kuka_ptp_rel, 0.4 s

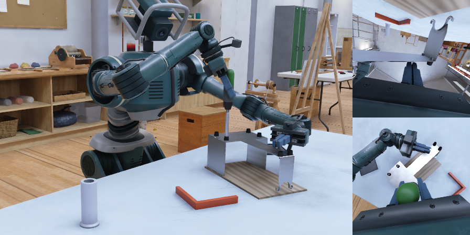R joints 96 31 -63 111 -94 96 -136, 445 -50 277, 39 28 -88, 58 -82 0, 32. L joints 65 15 -62 51 -35 55 -88, 615 -47 142, 8 -99 -7, 100 8 0, 2. Torso joints 270. Base. Camera 1180 -1194 465, -63 75 -20, 76 65 2

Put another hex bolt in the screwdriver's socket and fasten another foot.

R: PTP_REL {A1 -0.07, A2 0.02, A3 -0.04, A4 0.07, A5 -0.06, A6 -0.06, A7 0.03}
R: GRIP(0.0)
L: PTP_REL {A1 -0.68, A2 -0.61, A3 0.11, A4 -0.91, A5 0.15, A6 -0.05, A7 -0.54}
L: GRIP(0.4)
